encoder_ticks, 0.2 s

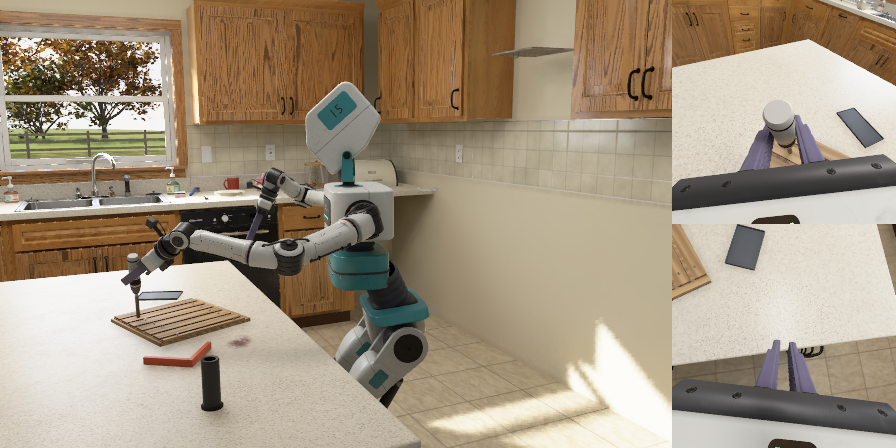R joints 83 67 -58 133 82 -99 -119, 419 -270 170, 41 0 -91, 0 -100 0, 14. L joints 73 37 -57 61 -94 49 -2, 764 221 157, 69 -48 -55, -38 -88 29, 32. Torso joints 240. Base. Camera 361 2025 594, -12 -98 -16, -99 12 -1
2989,2815,1384,3559,2984,920,697,14,2882,2469,1400,2742,979,2603,2020,32,240,0,0,2048

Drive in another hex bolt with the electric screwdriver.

2989,2815,1384,3561,2984,920,698,14,2894,2471,1393,2750,966,2611,2043,0,241,0,0,2048
